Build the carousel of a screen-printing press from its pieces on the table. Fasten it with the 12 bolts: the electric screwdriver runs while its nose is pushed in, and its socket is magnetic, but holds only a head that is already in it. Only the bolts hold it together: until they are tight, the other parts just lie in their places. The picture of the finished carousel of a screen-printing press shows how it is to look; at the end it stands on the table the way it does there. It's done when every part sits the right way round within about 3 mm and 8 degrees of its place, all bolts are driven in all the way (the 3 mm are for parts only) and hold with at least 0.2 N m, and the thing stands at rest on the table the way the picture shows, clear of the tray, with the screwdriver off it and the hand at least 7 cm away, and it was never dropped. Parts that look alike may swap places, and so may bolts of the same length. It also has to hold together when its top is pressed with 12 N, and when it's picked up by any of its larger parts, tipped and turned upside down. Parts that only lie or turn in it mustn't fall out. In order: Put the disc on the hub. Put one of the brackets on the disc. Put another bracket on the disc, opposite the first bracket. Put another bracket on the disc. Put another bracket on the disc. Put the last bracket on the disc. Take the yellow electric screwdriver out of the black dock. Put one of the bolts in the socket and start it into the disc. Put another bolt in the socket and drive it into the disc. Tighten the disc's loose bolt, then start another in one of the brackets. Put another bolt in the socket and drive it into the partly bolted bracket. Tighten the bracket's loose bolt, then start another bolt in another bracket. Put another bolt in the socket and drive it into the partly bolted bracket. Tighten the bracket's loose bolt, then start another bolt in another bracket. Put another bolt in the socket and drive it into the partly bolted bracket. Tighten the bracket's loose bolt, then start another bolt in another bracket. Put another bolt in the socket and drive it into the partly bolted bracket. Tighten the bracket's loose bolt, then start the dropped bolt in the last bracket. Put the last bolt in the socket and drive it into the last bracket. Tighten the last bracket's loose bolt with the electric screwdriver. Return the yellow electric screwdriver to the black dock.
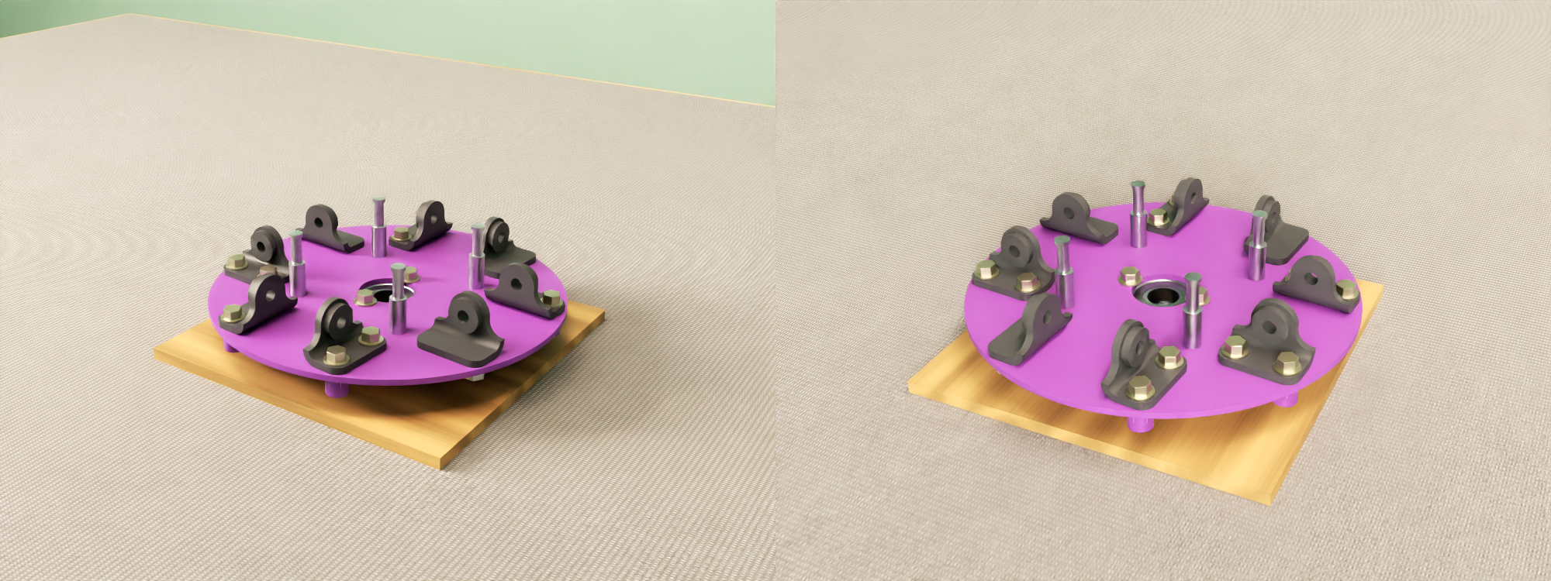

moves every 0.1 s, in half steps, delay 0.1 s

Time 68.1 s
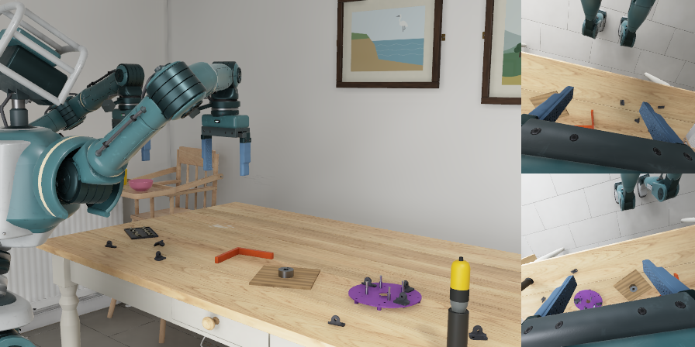C508 R482550603501600500427501568110e465503530 L417550663499600499427500568110e361521708

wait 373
R500502500 L500502500
Re506488498 Le499492504
Re507480496
R500500500e507476496 L500500500
hold
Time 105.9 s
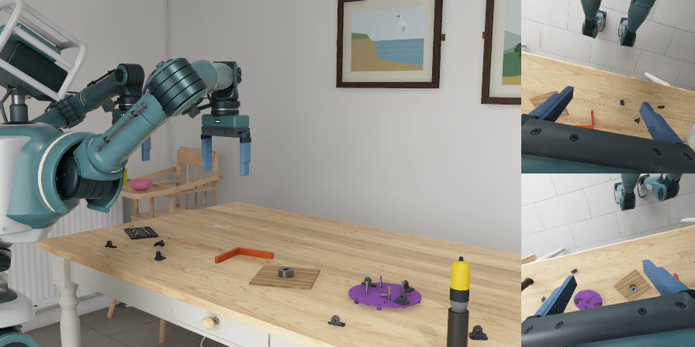C508 R482551603501600500427501568110e466499529 L417550663499600499427500568110e361519709

R500498500e504488499 L500498500e499490504
L500498500
hold
R500502500
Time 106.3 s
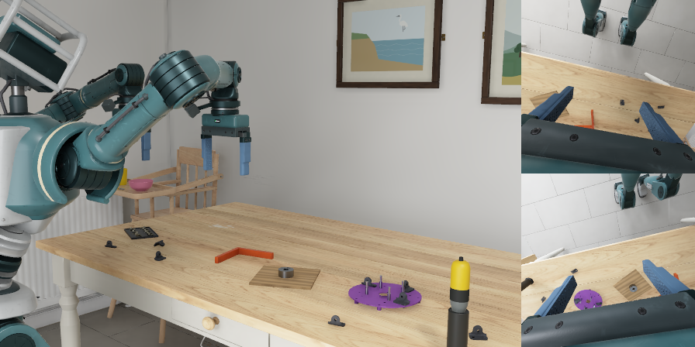C508 R482550603501600500427501568110e467498529 L417550663499600499427500568110e361518709

hold
hold
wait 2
B501498500
B504494500
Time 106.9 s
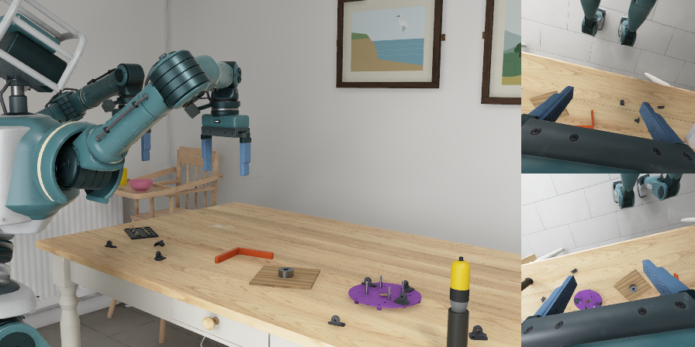C508 R482550603501600500427501568110e467498529 L417550663499600499427500568110e361518709

B509488500
B513483500
B516478500
B518474499
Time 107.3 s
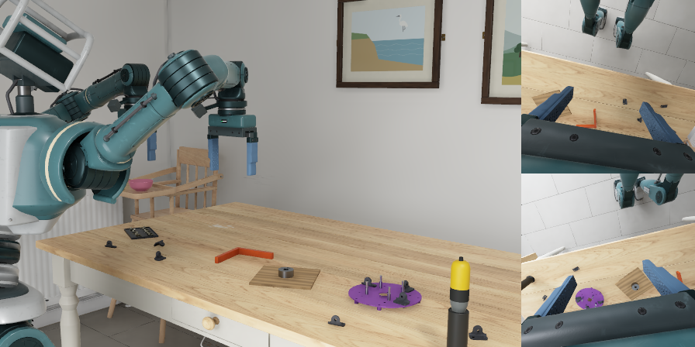C508 R489550602501600500427501568110e475498528 L424550662499600499427500568110e369518708

B521470499
B523468500
B525465500
B526463500
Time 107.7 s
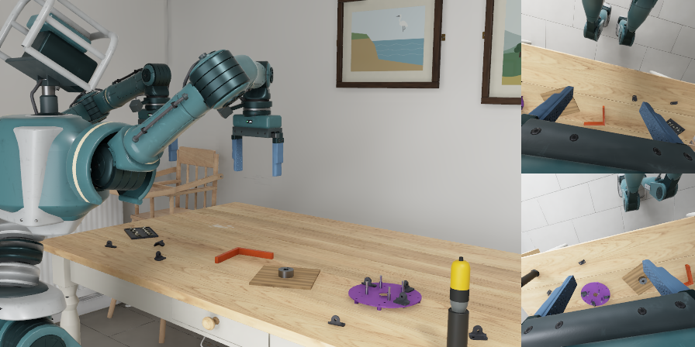C508 R505550600501600500427501568110e492498526 L439550660499600499427500568110e386518706

B527463499
B527463499
B526464500
B525465500
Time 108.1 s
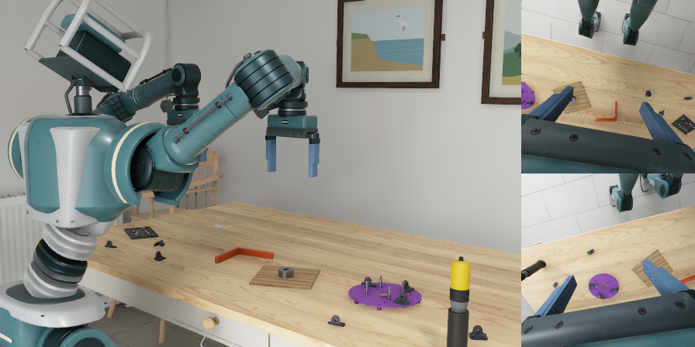C508 R525550597501600500427501568110e511498523 L459550658499600499427500568110e406518703

B523467500
B521470499
B519474500
B516478500
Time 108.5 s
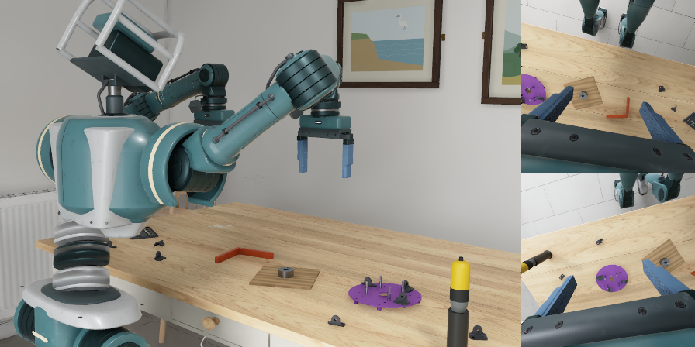C508 R543551594501600500427501569110e527498521 L478550655499600499427499568110e422518701

B513482500
B509487499
B505493500
hold
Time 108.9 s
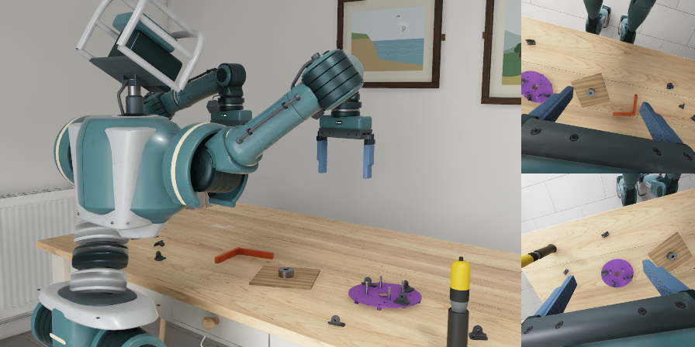C508 R550551593501600500427501569110e534498520 L485550654499600499427499568110e429518700

hold
hold
hold
hold
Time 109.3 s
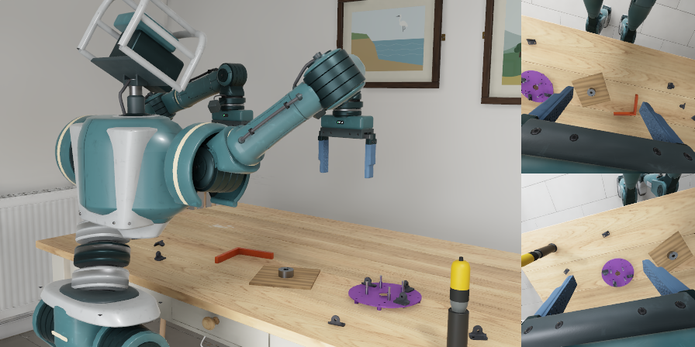C508 R550550594501600500427501568110e534498520 L485550654499600499427500568110e429518700

hold
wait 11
R502500499500502500500
R507500496502508501500
R514502490504514501500
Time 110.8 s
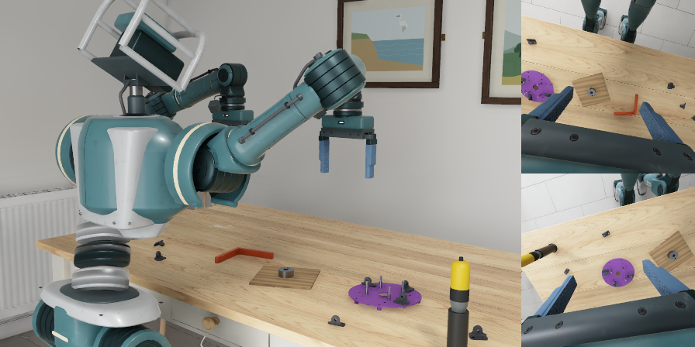C508 R550550593500600500429500570110e534498520 L485550654499600499427500568110e429518700

R521502486506520500500
R526504482507528502500e496516478
R533506476509536504500
R538510473510542507500e497528468
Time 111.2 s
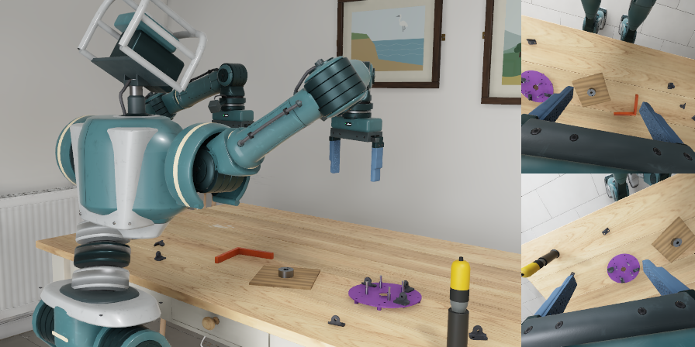C508 R557551589499600507447494585110e534503514 L485550654499600499427500568110e429518700

R539516470511546509500
R541522469512550511500e499540467
R541528469512552513500
R543536469513556515500
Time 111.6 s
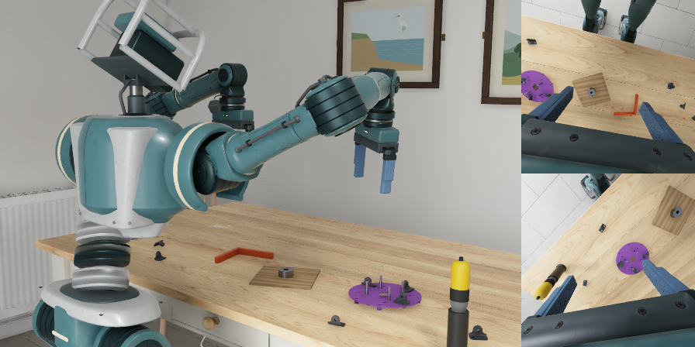C508 R566557582494598518484482597110e534512507 L485550654499600499427500568110e429518700

R540546474511558518500
R536554481510558522500e507560481
R532562489509556524500e511566488
R529568500506556527500e516572498
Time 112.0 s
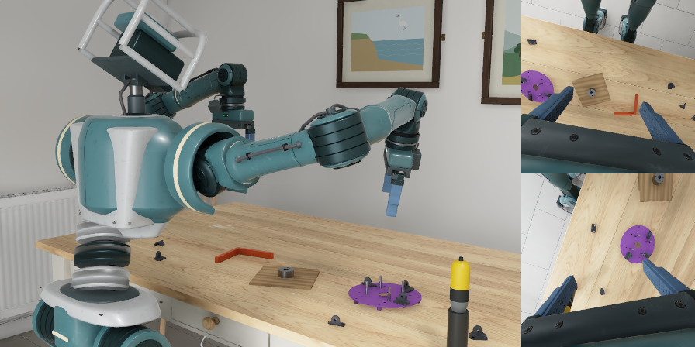C508 R573569579488595529529476593110e535525503 L485550654499600499427500568110e429518700

R524574512504554530500e521572507
R517578524501552531500
R511576538498546530500
R504578549494542529500e531564537
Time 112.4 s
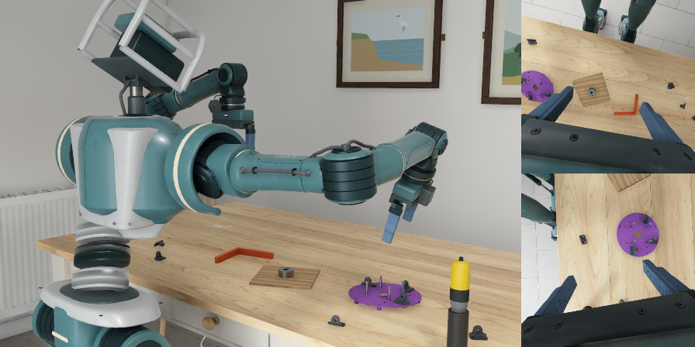C508 R576585585478591535565487575110e540541506 L485550654499600499427500568110e429518700

R501574560489540528500e532552547
R496564568486536525500e534540555
R492562573483534521500e535536563
R492552573480530516500e533524565
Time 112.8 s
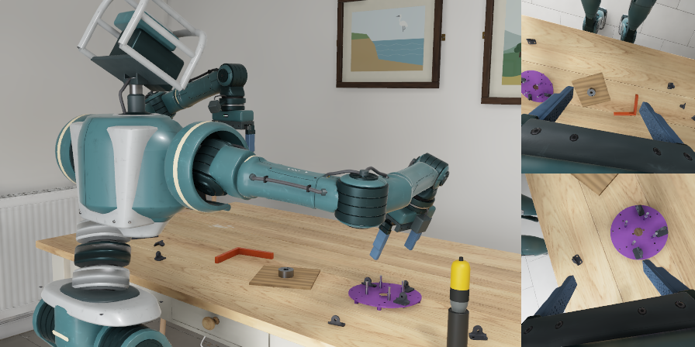C508 R576597598471590533581505558110e548551518 L485550654499600499427500568110e429518700

R490544574479528512500e532512570
R491536571477526507500e529504571
R493528564475524501500e524494570
R498522557476524496500e522486569
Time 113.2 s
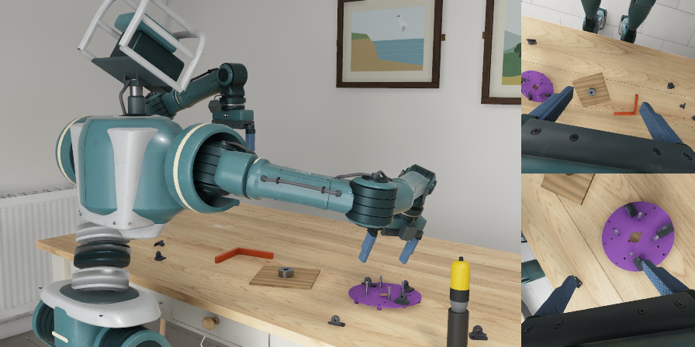C508 R574606614472594521591519537110e554552533 L485549654499600499427500568110e429517700

R503516553477522492500e519480565
R509508547478522490500e516474562
R513500540482520487500e512470555
R516494533483518484500e507468548
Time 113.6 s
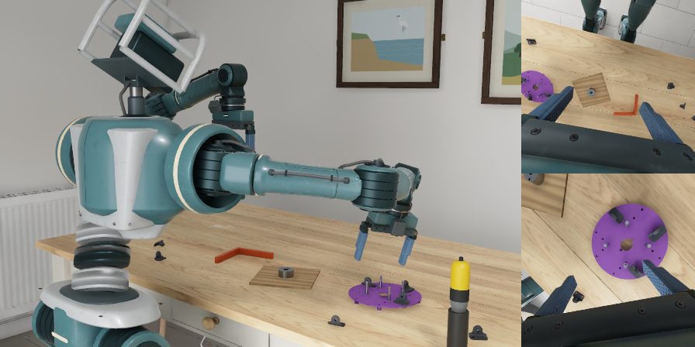C508 R576608624482598510597516520110e557547547 L485550654499600499427500568110e429518700

R516492527485518484500
R519490522487516485500e503472539
R518490518489514484500
R516490514492512486500e499472527
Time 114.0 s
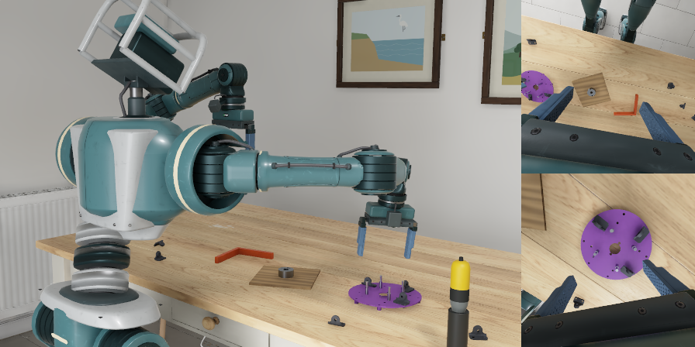C508 R580606628494600502600506507110e558541555 L485550654499600499427500568110e429517700

R513492509493510490500
R510490507496506493500
R505498503
R502498501499500498500
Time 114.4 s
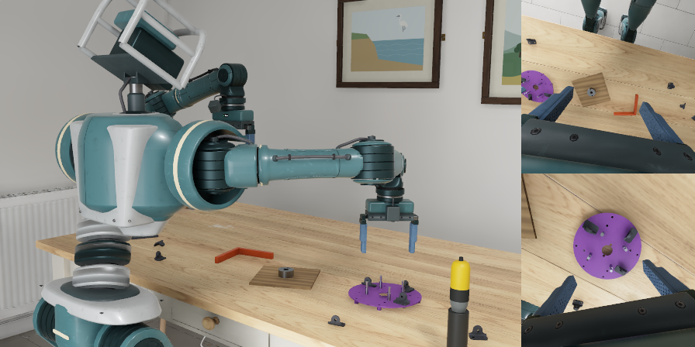C508 R582604629498600500600502503110e558538559 L485550654499600499427500568110e429517701

R500500500499500498500
R500500500
hold
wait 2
R500502500
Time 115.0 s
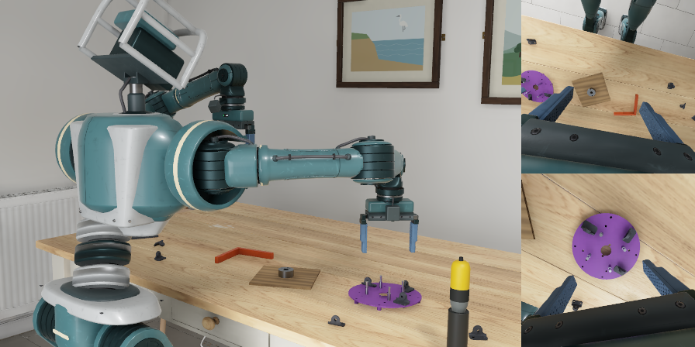C508 R582604629499600500600501503110e558538559 L485550654499600499427500568110e429517701

R500514500
R500530500
R500548500
R500554500
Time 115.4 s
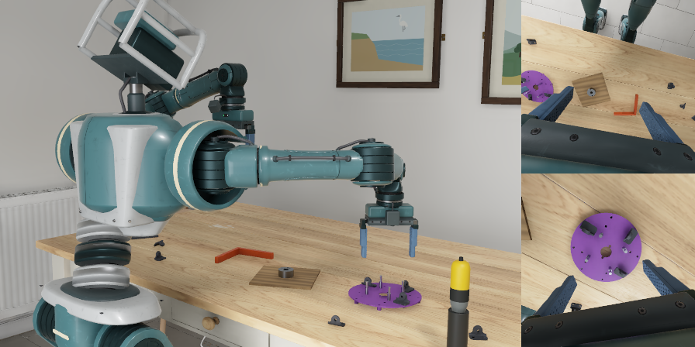C508 R582612629499600500600501503110e558541559 L485550654499600499427500568110e429517701

R500546500
R500528500
R500514500
hold
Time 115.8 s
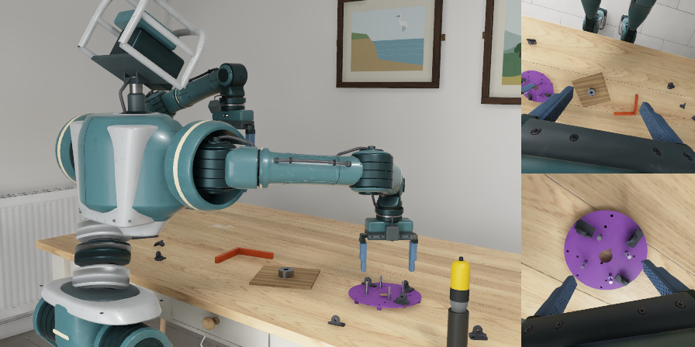C508 R582617629499600500600501503110e558544560 L485550654499600499427500568110e429517701

hold
hold
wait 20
R499506502
R496520507
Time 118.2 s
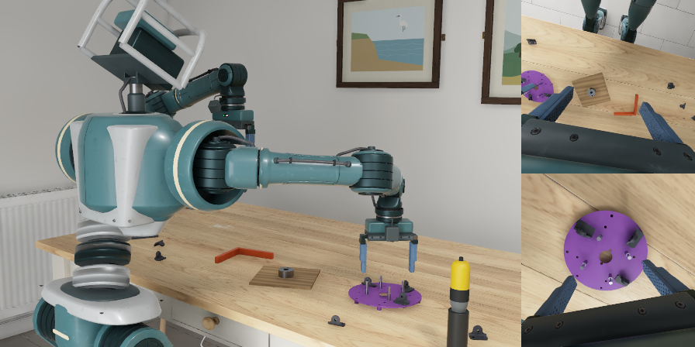C508 R582617629499600500600501503110e558544560 L485550654499600499427500568110e429517701

R495532510
R496536507
R501534502
R502532499
